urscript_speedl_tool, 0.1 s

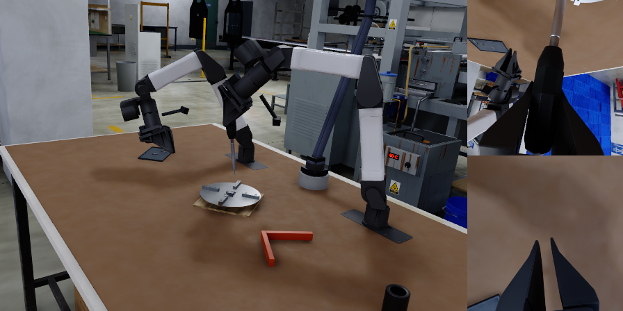R -184 454 1404, 32 84 -44, -26 -36 -89, 14. L 4 302 1228, -66 71 24, -36 -1 -93, 29. Camera 531, 2 31 95, 100 -6 0

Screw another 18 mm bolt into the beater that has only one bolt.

speedl(in_tool([-0.110, -0.190, -0.065, 0.41, -0.52, -0.46]), a=5) # right
rq_move(207) # right
speedl(in_tool([0.034, -0.014, 0.049, -0.01, 0.03, 0.01]), a=5) # left
rq_move(194) # left
